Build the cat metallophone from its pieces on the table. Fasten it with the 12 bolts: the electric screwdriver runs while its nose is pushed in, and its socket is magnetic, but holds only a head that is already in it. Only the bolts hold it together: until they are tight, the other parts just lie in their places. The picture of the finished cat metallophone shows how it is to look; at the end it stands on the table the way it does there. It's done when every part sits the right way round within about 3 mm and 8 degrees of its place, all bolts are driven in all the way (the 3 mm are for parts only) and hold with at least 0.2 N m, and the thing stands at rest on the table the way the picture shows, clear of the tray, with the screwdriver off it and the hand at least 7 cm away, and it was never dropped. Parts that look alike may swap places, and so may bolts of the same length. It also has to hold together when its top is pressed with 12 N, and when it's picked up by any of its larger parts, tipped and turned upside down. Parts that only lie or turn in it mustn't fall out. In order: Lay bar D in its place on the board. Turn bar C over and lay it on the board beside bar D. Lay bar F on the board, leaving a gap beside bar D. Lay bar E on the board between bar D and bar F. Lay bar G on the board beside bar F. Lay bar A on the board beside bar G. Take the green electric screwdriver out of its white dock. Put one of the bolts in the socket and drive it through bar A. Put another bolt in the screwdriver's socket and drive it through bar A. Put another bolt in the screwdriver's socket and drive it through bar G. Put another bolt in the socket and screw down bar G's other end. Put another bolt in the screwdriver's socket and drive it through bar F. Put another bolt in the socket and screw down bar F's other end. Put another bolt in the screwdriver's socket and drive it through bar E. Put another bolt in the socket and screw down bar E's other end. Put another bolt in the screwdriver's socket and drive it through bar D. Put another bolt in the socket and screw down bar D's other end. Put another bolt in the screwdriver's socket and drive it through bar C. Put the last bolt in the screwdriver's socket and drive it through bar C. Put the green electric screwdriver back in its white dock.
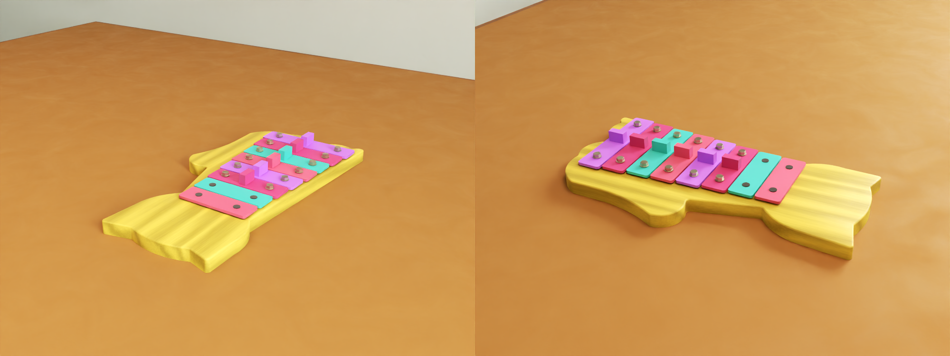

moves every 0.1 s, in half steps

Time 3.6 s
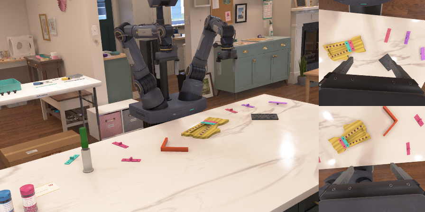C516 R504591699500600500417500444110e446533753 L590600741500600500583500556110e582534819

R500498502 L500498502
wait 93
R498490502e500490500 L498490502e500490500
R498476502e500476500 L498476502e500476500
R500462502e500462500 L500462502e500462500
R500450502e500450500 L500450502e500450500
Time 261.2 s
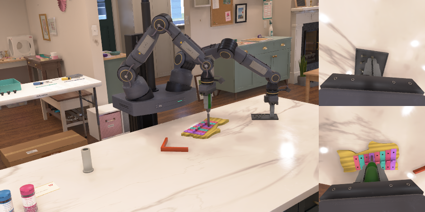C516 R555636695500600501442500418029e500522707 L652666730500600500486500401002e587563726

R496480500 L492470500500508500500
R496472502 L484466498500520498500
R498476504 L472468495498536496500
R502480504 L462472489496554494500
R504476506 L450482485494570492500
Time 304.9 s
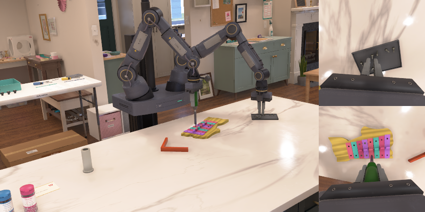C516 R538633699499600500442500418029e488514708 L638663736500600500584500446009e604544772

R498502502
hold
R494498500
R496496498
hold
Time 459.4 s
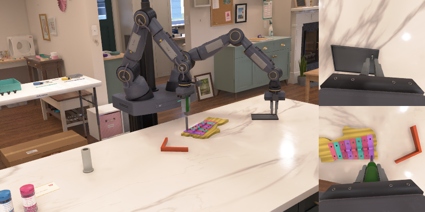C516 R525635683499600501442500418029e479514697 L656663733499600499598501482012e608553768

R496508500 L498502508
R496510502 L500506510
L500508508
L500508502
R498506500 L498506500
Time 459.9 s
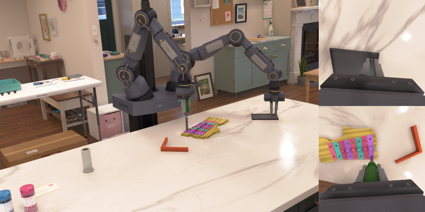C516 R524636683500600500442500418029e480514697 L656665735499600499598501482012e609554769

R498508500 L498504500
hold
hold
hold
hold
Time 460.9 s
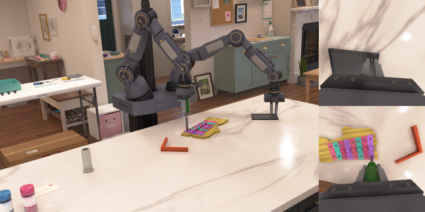C516 R525636683499600500442500418029e480514697 L656666735499600499598501482012e609555769

R496506500
R496508500
R496508502 L498498500500500500505
R496508502
L496496500
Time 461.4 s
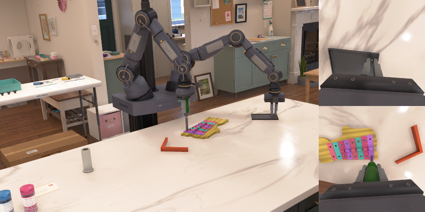C516 R524636683500600500442500418029e480514697 L656666735499600499598501482009e609555769

R496508500 L496494502
L494494502
L492498504
hold
L498500502
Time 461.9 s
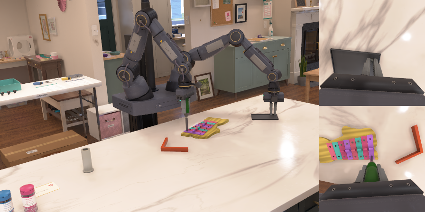C516 R524637683500600500442500418029e480514697 L655666735499600499598501482009e609554769

L498500500
L498500500500500500515
hold
L498498500
L496496494
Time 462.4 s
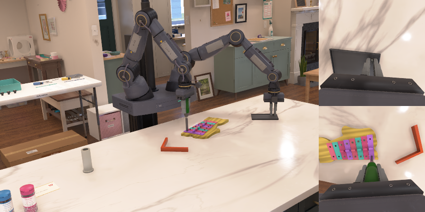C516 R524637683500600500442500418029e480515697 L655666735499600499598501482016e609554769

L494496490500500498495
L496498488
R496504500 L496500492
R496500500 L498504496
R496496500 L498504498
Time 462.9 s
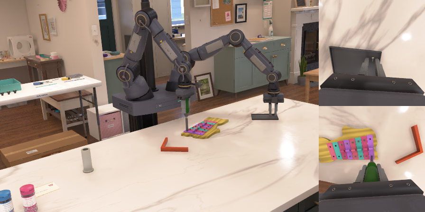C516 R524636683500600500442500418029e480514697 L655667733500600499598500482011e608554768

hold
hold
L498498502500500500489
hold
hold
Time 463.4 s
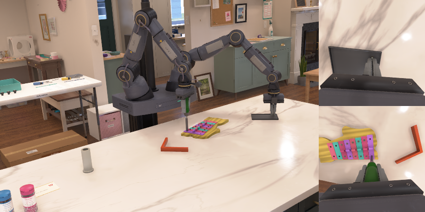C516 R524636683500600501442500418029e480514697 L655667733499600499598500482003e609554768

hold
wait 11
R496498502 L498494500
R496496502 L498488500
R496488500 L494476500500496500500
R498478500 L488468500500490500500
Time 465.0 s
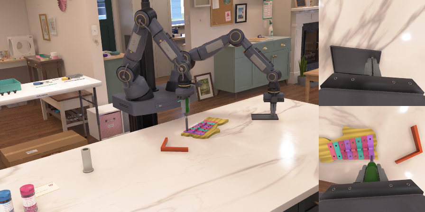C516 R524635683500600500442500418029e479514697 L654665733499600499599500483002e608553768

R498474500 L478466497502478500500
R502478502 L466466493506462500500
R508478506 L448474487512444502500
R516474510 L434486484516430504500
R528466515 L422488482520422506500
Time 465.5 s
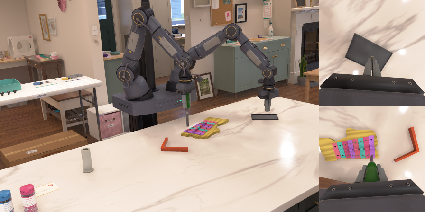C516 R526629684500600500442500418029e476512699 L643658731497600507596502526002e601544761

R535464521 L416488480522420511500
R545462527 L409490478526418519500
R551464531 L407492478525422525500
R559464535 L405492476525424533500
R563462538 L403488474523426539500
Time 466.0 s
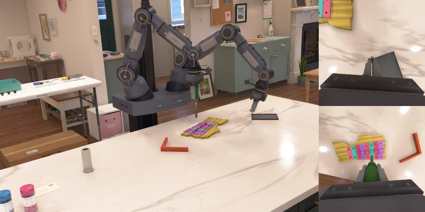C516 R538620691499600500442500418029e480511704 L622656725473595518559502581002e596544749

R563464538 L397488471519428546500
R559466535 L395486467513434552500
R561466536 L391482463507438560500
R559468533 L391480459500442566500
R551474531 L393478459494448570500
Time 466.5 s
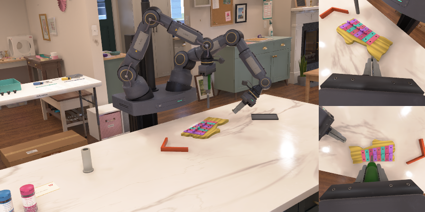C516 R558610701499600500442500418029e489514709 L591652715421561493492501600002e602553752

R543484527 L399476461488456572500
R533492521 L407476466484466568500
R522500513 L425480472485474558500
R512504508 L441484479487482546500
R504510504 L462488487489490530500
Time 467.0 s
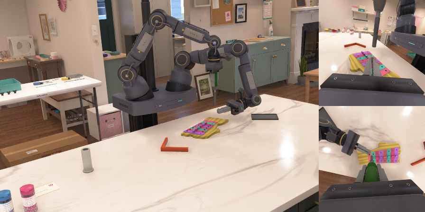C516 R566610706499600500442500418029e495517712 L569646707407508464464498593002e610570758

R500510500 L480492496492496516500
R498508500 L492496500
hold
hold
hold
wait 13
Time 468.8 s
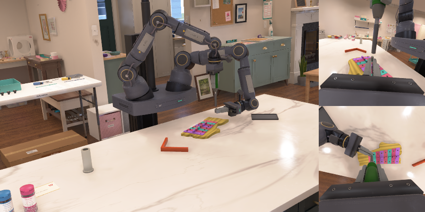C516 R567612707500600500442500418029e496518712 L567645706407500462462499593002e611574758

R496500500
R498508498
R498514498
R496512498
R496506500
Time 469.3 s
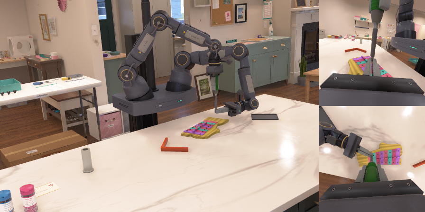C516 R567614706500600500442500418029e497519712 L567646706407500462462499593002e611574758

R498502500
R502502502
R502502502
R502502502
R502500502 L496496500
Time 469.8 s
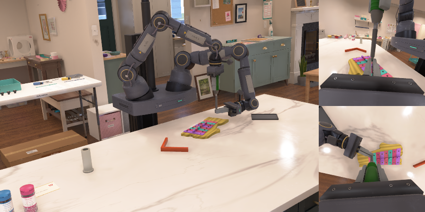C516 R568615706499600500442500418029e498519712 L567646706407501462462499593002e611574758

R504500502 L496496500500500498500
R502502502 L496496502504500488500
R500504502 L498496502509500478500
R498504500 L498496502511500476500
R496504500 L498496502509500478500
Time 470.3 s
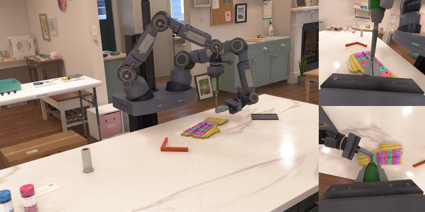C516 R568615706499600500442499418029e499520712 L567646706409517462461499592002e609565758

R496506500 L498494502504500486500
R496510500
hold
R496508500
hold
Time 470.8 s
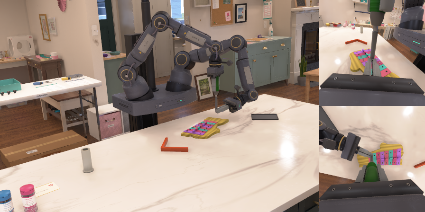C516 R567616706500600501442500418029e498520711 L567646706410522463461499592003e608561758

hold
R498500500
R498498500 L498496500500500502500
R498498500
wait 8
L496498502500500500515
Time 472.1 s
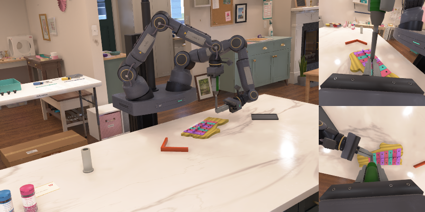C516 R568615706499600500442500418029e498520712 L567646706410521463462499592002e608561758

L496498502500500500509
hold
L498496500
hold
hold
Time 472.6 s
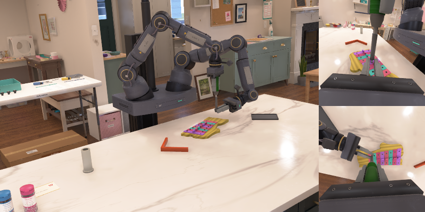C516 R568616706499600501442500418029e499520711 L567645706410521463462499592012e608561758

hold
R496494498 L502500502
R492492496 L508500504500500498518
R484490492 L520494510502500492500
R476490485 L530486517506502484500
R467492469 L533476523511504472500
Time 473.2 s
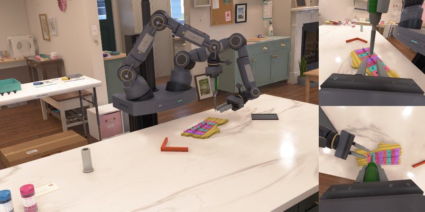C516 R565615704500600500442500418029e496518711 L572644708411527464462499592030e607557759

R459498451 L537466529515506460500
R452506437 L541454533517510446500
R448514429 L541450533520514438500
R444522421 L545446535520516434500
R446526421 L545446537518520436500
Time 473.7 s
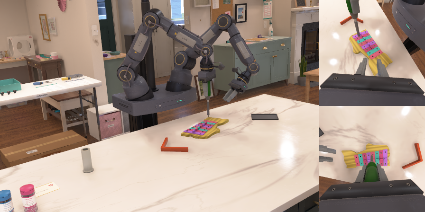C516 R552618686500600500442500418029e488516702 L584632717434572480471501596030e590527764

R452530429 L551446539514524438500
R458532439 L555444539512528438500
R469532453 L561442542507536442500
R477528467 L563440544503542446500
R488518484 L557446541501540456500
